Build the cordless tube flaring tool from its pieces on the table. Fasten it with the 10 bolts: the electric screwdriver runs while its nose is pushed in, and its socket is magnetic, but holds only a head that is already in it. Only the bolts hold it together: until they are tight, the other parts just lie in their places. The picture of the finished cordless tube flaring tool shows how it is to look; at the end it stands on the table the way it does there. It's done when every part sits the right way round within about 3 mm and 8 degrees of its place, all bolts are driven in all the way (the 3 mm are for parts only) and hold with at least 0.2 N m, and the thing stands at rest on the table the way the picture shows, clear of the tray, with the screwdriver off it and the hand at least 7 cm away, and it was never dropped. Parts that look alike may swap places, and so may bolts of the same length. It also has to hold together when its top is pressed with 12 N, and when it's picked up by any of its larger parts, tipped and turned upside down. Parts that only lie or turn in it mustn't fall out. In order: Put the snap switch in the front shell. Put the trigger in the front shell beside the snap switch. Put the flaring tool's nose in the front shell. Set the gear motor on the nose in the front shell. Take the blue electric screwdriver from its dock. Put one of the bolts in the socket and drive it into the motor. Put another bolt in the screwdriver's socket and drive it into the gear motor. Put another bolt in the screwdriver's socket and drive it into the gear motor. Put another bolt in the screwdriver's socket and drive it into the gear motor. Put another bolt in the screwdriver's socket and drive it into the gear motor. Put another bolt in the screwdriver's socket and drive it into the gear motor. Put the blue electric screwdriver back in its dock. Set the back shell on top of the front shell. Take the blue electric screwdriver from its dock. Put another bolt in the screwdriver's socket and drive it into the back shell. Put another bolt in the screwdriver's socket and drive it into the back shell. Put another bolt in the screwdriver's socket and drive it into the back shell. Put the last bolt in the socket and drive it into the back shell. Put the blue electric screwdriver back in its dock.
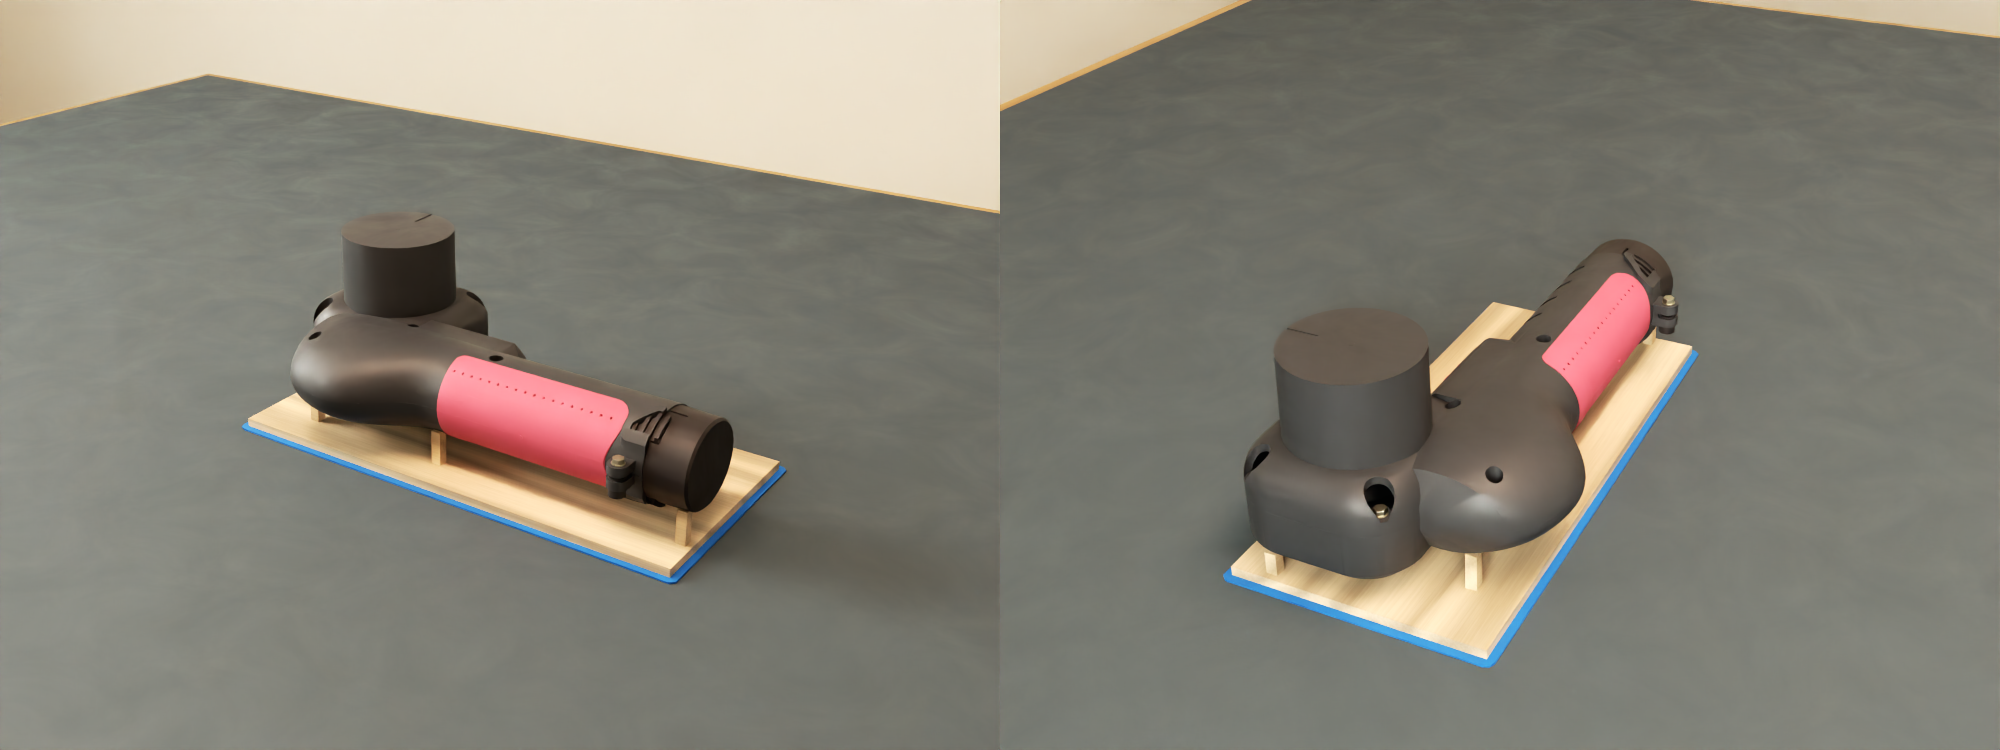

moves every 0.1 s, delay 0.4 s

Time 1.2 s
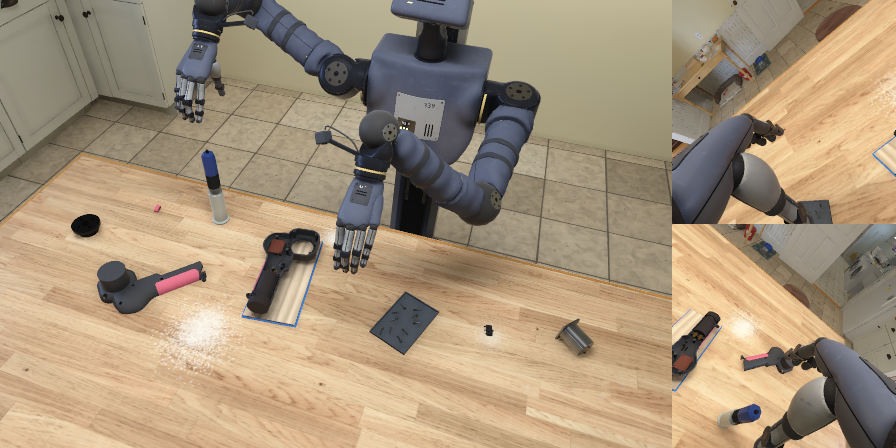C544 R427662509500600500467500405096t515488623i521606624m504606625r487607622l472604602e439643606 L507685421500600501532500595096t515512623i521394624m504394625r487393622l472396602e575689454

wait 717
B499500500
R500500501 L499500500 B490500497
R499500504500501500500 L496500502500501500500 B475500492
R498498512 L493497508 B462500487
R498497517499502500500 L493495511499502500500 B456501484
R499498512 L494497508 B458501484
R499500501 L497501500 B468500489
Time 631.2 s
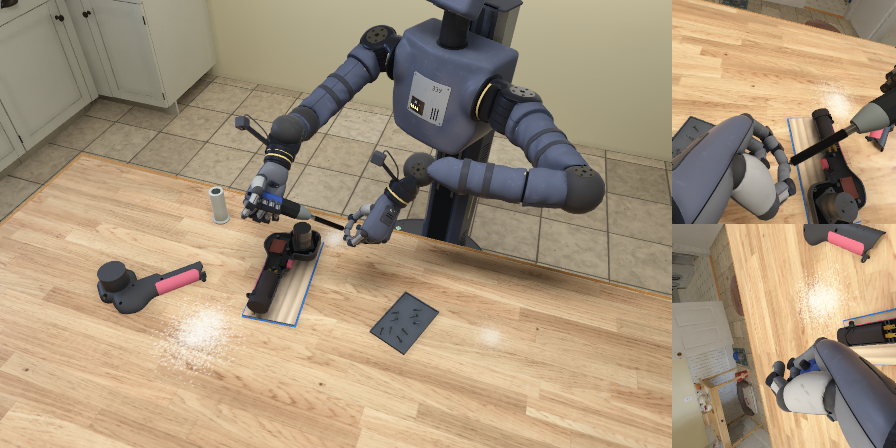C544 R461682435514495401443581488000t537564603i520539569m505537569r491534568l477532567e475705553 L505713456433566533515469594000t518460606i519448607m506455562r490457556l478458551e619669444

hold
Lt501490495
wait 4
L501500500
L503501500
Rt497510494 L505503501
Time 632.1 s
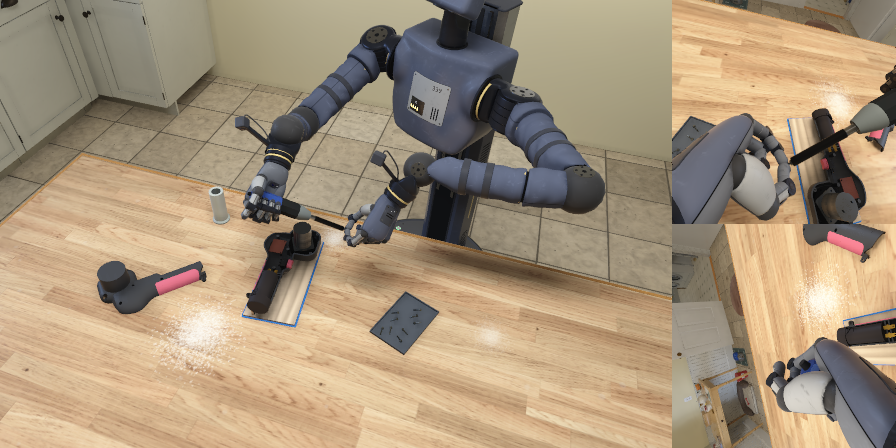C544 R462682435514495401443581488000t537564603i520539569m505537569r491534568l477532567e475706553 L505713456433566533515469594000t518460606i519448607m506455562r490457556l478458551e619669444

L506503501
L504502501
hold
hold
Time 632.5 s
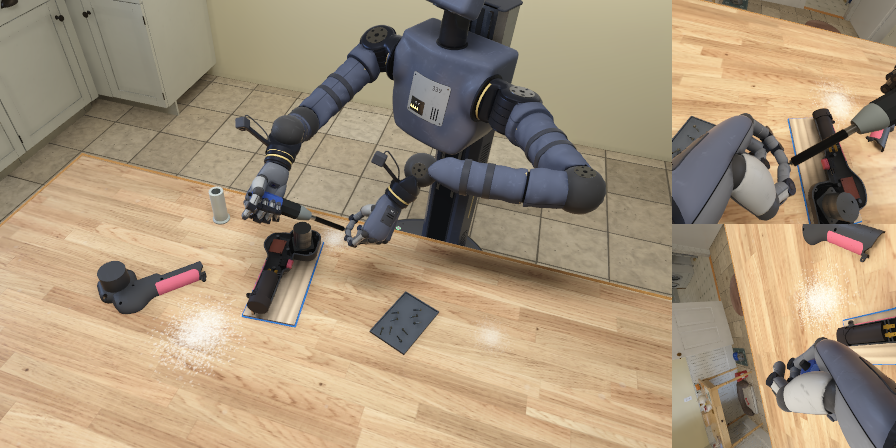C544 R462682435514495401443581488000t537564603i520539569m505537569r491534568l477532567e476706553 L506714456433566533515469594000t518460606i519448607m506455562r490457556l478458551e620670444

Rl501507478
hold
hold
hold
hold
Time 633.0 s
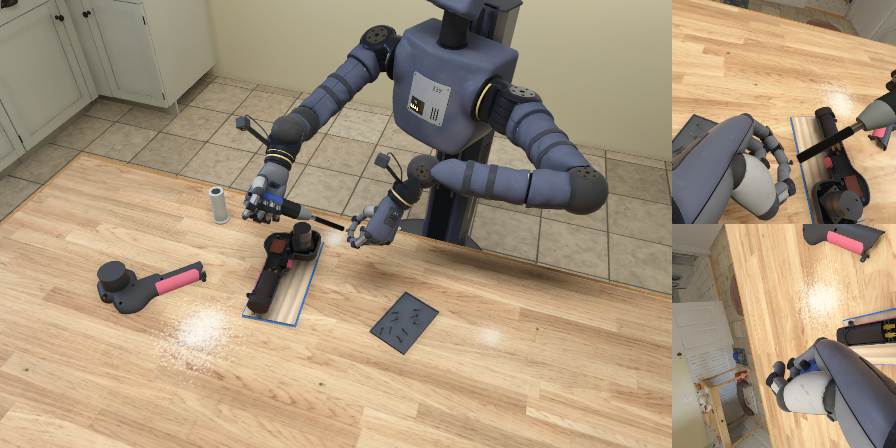C544 R462682435514495401443581488000t537564603i520539569m505537569r491534568l478532567e476706553 L507714456433566533515469594000t518460606i519448607m506455562r490457556l478458551e621670444

hold
hold
Rl500507478
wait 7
Rt498510493
hold
Rr499506479
hold
hold
hold
Rt497509495
hold
hold
hold
Rt497510494
hold
Rm500507482
hold
hold
hold
hold
hold
hold
Rt496510494
hold
hold
hold
hold
Rl501507478
hold
Rm499507482
hold
Rt497510494
Rr500506479
hold
Rl500507478 L499499500
L497498501
L496497501
L496497501
Rr499506479 L498498501
L499498501
L499499501498499499500e496495500
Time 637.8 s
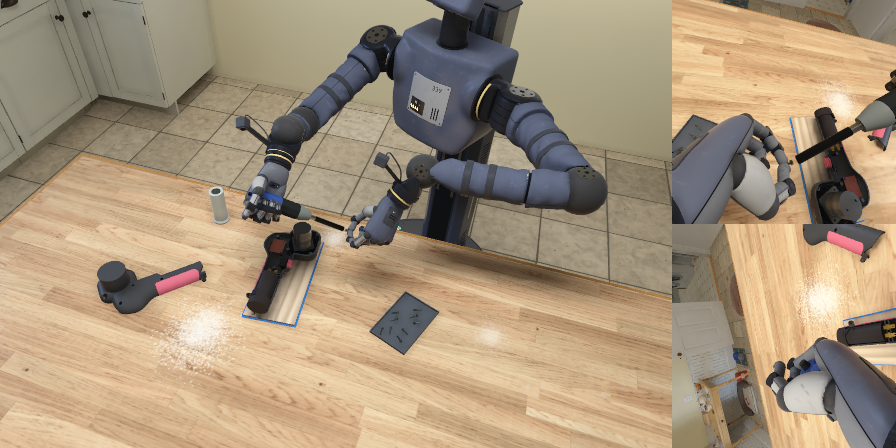C544 R462682435514495401443581488000t537564603i520539569m505537569r491534568l478532567e476706553 L506714456433566533515469594000t518460606i519448607m506455562r490457556l478458551e620670444

L500500500496498499500
L500500499500501500500
L500500499508505501500
L501500499505503501500
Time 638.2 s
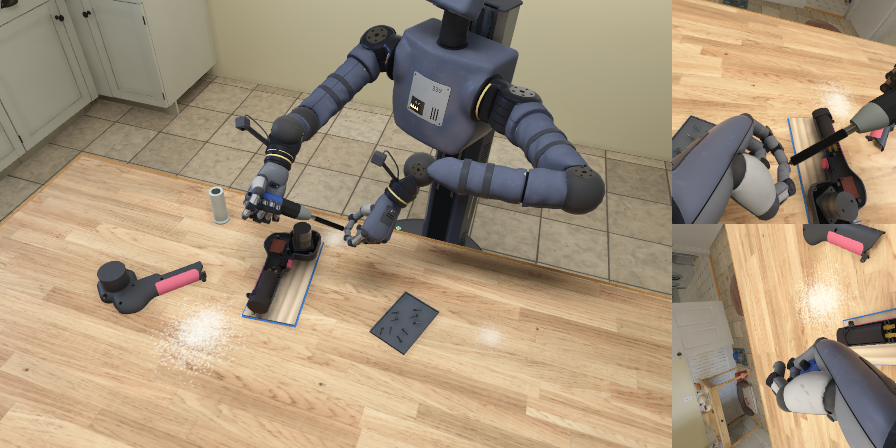C544 R462682435514495401443581488000t537564603i520539569m505537569r491534568l477532567e475706553 L505713456433567532514469594000t518460606i519448607m506455562r490457556l478458551e618669444

L502499500496498500500
L501498501494496499500
L499498502496497500500
L499500501502501500500
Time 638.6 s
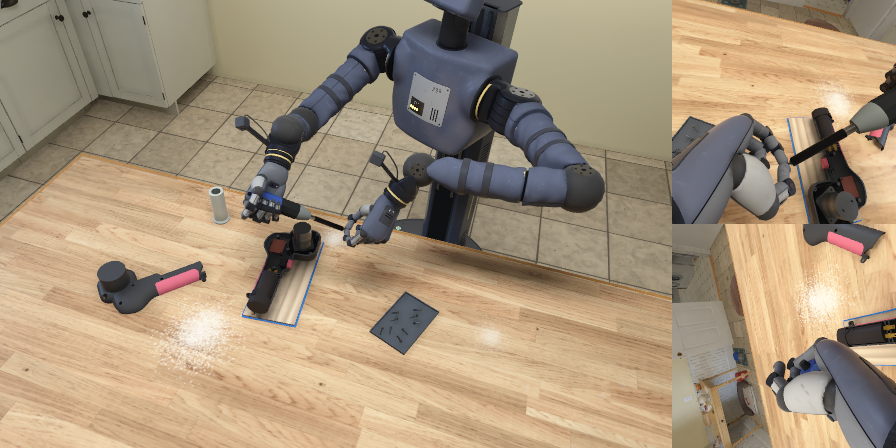C544 R462682435514495401443581488000t537564603i520539569m505537569r491534568l477532567e475706553 L505713456434566536516466593000t518460606i519448607m506455562r490457556l478458551e620669444

Rt498510494 L500501500508505500500
L499500500505503500500
L499499501498499500500
L499498501496498500500
